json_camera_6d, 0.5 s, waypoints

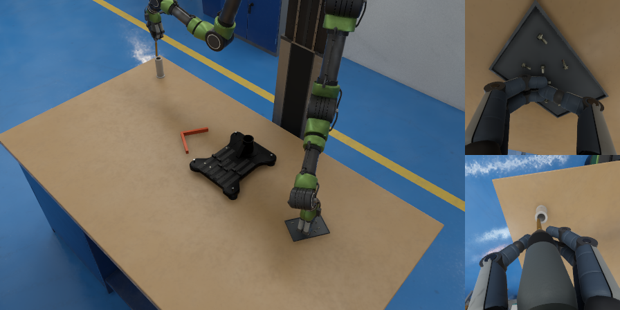R -387 -601 2114, -1 70 71, 71 51 -49, 20, tips 0 -24 145, 12 14 146, -12 13 146. L 286 286 1590, 4 79 62, 57 -53 63, 0, tips 0 3 127, 12 -2 129, -12 -2 129. Base. Camera 1330, 2 -70 -71
{"right": {"position": [-0.387, -0.601, 2.114], "rotation": [0.708, -0.498, 0.501, 0.706, 0.508, -0.492], "gripper": 0.020, "thumb": [0.000, -0.024, 0.145], "index": [0.012, 0.014, 0.146], "middle": [-0.012, 0.013, 0.146]}, "left": {"position": [0.286, 0.286, 1.590], "rotation": [-0.823, -0.321, 0.468, 0.566, -0.528, 0.633], "gripper": 0.000, "thumb": [0.000, 0.003, 0.127], "index": [0.012, -0.002, 0.129], "middle": [-0.012, -0.002, 0.129]}, "base": [0.000, 0.000, 0.000]}

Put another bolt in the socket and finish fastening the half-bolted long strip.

{"right": {"position": [-0.387, -0.602, 2.114], "rotation": [0.708, -0.497, 0.501, 0.706, 0.509, -0.492], "gripper": 0.005, "thumb": [0.000, -0.001, 0.137], "index": [0.012, -0.005, 0.138], "middle": [-0.012, -0.010, 0.134]}, "left": {"position": [0.287, 0.274, 1.578], "rotation": [-0.823, -0.321, 0.469, 0.566, -0.528, 0.633], "gripper": 0.000, "thumb": [0.000, -0.002, 0.123], "index": [0.012, 0.002, 0.127], "middle": [-0.012, 0.002, 0.127]}, "base": [0.000, 0.000, 0.000]}
